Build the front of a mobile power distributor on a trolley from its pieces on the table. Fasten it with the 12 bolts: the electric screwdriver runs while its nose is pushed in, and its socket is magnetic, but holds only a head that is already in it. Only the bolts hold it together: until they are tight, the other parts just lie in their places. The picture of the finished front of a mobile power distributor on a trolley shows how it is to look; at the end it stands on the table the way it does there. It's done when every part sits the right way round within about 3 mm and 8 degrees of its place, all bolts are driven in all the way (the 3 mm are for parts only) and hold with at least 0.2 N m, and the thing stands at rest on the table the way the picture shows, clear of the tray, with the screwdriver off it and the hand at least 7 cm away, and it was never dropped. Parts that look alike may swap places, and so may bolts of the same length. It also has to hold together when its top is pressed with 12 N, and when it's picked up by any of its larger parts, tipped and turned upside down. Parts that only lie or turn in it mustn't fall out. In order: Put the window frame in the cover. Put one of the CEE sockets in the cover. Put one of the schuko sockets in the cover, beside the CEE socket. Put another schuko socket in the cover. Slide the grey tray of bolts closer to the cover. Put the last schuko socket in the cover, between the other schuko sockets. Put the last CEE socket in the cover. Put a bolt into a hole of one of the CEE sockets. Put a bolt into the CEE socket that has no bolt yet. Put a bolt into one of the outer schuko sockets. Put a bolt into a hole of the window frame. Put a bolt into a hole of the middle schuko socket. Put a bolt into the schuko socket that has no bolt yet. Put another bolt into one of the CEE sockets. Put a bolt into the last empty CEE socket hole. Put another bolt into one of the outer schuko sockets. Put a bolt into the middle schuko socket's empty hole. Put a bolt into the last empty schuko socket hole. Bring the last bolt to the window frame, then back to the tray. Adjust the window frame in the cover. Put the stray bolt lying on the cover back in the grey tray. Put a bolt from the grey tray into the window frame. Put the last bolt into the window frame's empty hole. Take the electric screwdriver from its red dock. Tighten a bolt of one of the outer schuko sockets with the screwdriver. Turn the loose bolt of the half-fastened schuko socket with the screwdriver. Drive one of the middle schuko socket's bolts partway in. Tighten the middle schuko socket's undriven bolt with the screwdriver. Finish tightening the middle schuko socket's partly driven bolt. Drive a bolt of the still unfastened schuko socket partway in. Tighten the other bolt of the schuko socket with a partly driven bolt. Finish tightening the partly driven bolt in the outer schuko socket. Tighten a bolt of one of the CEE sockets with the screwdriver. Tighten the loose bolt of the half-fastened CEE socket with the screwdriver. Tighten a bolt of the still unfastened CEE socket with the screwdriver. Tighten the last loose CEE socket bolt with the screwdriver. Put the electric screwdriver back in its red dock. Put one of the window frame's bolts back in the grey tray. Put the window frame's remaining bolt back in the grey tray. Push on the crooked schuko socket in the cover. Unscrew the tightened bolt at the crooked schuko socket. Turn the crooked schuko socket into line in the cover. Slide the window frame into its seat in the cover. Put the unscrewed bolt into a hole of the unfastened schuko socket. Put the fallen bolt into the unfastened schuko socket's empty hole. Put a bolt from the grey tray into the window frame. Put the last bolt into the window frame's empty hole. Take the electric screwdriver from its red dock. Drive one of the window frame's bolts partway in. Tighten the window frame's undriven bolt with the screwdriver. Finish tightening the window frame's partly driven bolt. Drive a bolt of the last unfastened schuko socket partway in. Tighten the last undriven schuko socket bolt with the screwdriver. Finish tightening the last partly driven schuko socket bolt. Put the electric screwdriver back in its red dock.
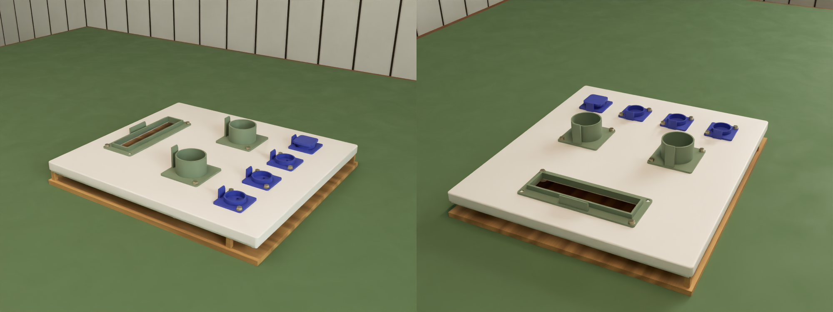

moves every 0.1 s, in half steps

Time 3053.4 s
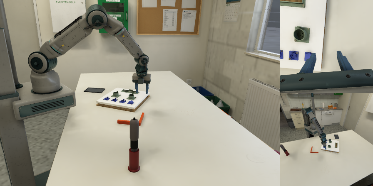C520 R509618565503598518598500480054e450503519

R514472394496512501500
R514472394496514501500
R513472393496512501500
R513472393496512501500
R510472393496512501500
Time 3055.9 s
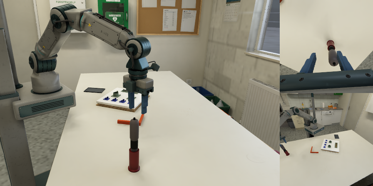C520 R503585426500600501572501431054e429506470

R484492441497508500500
R489498464
R495504480499502501500
hold
hold
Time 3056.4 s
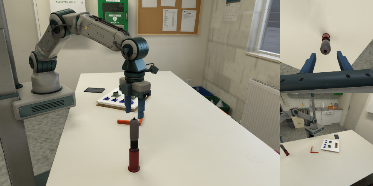C520 R500585417499600499569500428054e429509467

hold
hold
R500500500
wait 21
R501504501
R500512503
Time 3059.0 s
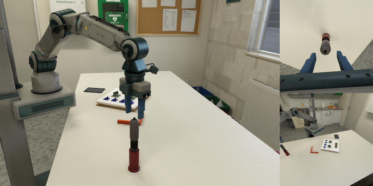C520 R500586417499600499569500428054e429509467

R500528506
R498544504
R498558504
R501566501
R501568501
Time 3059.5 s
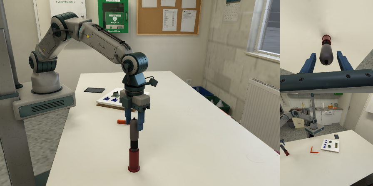C520 R500599418499600499569500428054e431512465

R501562501
R500550503
R501536501
R500522500
R500512500
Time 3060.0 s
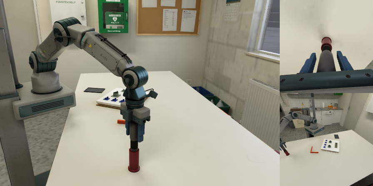C520 R501609418499600499569500428054e433517464

R500506500
R500504500
hold
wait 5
R500504500501500499460
R500504500501500499460
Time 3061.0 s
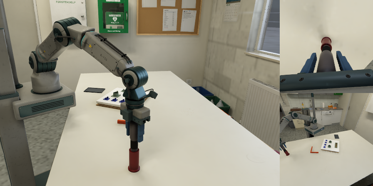C520 R501609418500600499569500428036e433517464

R500504500500500500464
R500504500
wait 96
R499500499
R499492499
R499476499
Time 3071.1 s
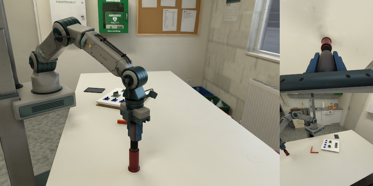C520 R501609418500600500569500428034e433517464

R499454499
R500434500500500500500
R499426501
R501420501
R501420504
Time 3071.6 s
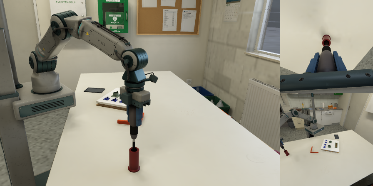C520 R501591418500600500569500428034e430511466

R508420512
R515424525e498480515
R524428541500500503500
R532436558
R541442574500502503500
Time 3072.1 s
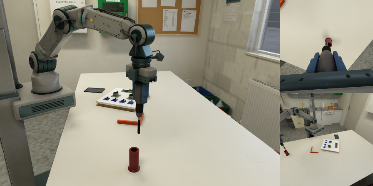C520 R506574428498600499569501428034e431506472

R543448582
R543452588501502501500
R542456592500502503500
R539460595500502503500
R535466593500502503500
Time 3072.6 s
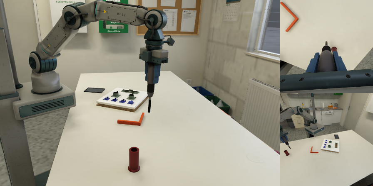C520 R516563449496600499568502426034e437502483

R532472590500502503500
R532478593500502503500
R533484600500502503500
R530486603499502501500
R526488604499504501500
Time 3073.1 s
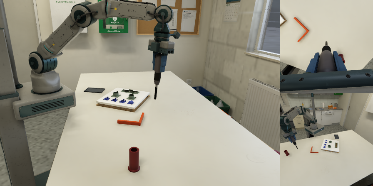C520 R526558477494600499566503425034e442501495

R521490606
R518492608499502501500
R513496608499502501500
R507500608499504501500e504490540
R503504606500504500500
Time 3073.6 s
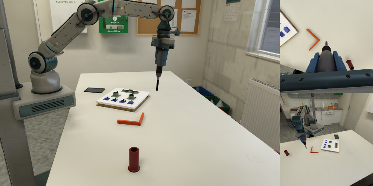C520 R529557505493600497564503423034e445499508

R501506605500504500500
R500504606500504500500
R497502603497504500500
R493504602497504500500
R487504604499504499500
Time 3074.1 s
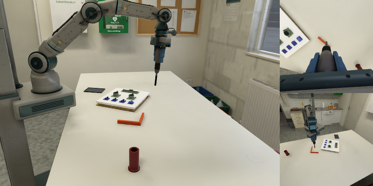C520 R529559532493600496561501421034e445497519

R484506607500504497500
R483506605500504497500
R479508604500506500500
R476512601500506500500
R472520602500504497500
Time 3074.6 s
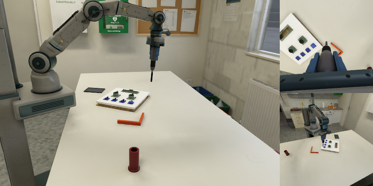C520 R524562559494600496557500418034e443495531

R469524599500504497500
R466526596500504497500
R467530593501506499500
R462534592503506497500e494502532
R460542589
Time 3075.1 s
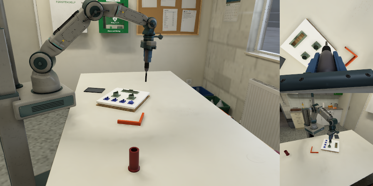C520 R515571584496600497553499415034e441494542

R457548583503504497500
R456552579503506497500
R455556575
R456556568501504499500
R461552558503504497500
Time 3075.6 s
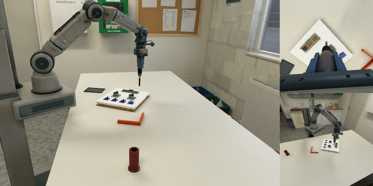C520 R504586603498600499550500413034e440496551

R467540547
R476528533501502499500
R486516521
R494506508
hold
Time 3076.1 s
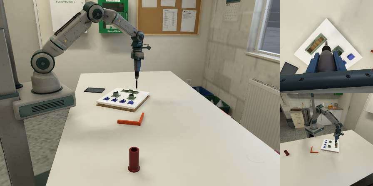C520 R499592610499600500549500413034e439497555

hold
hold
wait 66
R500502500
R501514501
R501524501501500499500
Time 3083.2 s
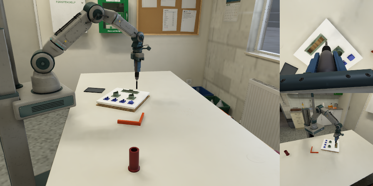C520 R500594610499600500549500413034e439498556

R503532500
R501530499
R500520500
R500508500
hold
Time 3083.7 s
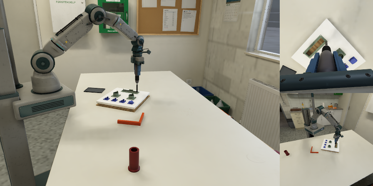C520 R500599610500600500549500413034e441500557

hold
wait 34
R500500500
R500502500
R500504500500500497500
R500504500
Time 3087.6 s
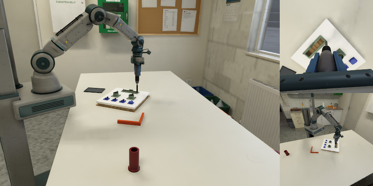C520 R500600610501600500549500413034e441500557

R499502501500500500500
R500502500
R500502500
hold
hold
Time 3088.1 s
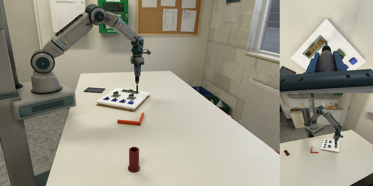C520 R500600610500600500549500413034e441500557

hold
hold
hold
hold
hold
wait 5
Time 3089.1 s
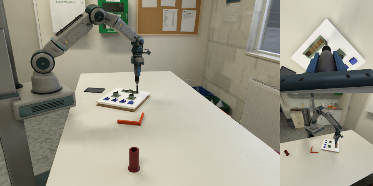C520 R500600610500600500549500413034e441500557

hold
hold
hold
hold
hold
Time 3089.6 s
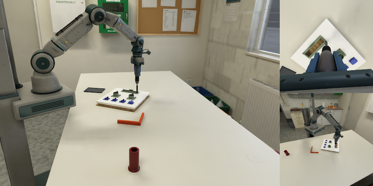C520 R500600610500600500549500413034e441500557

hold
hold
hold
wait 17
R500506500
R501508501
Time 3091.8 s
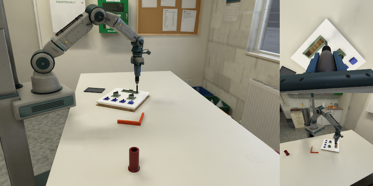C520 R500601610500600500549500413034e441500557

hold
hold
R500502500
R500500500
hold
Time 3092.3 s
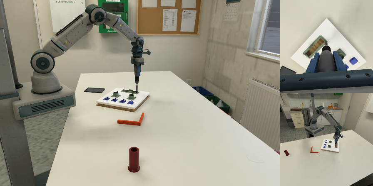C520 R500601610500600500549500413034e441501557

hold
hold
hold
hold
hold
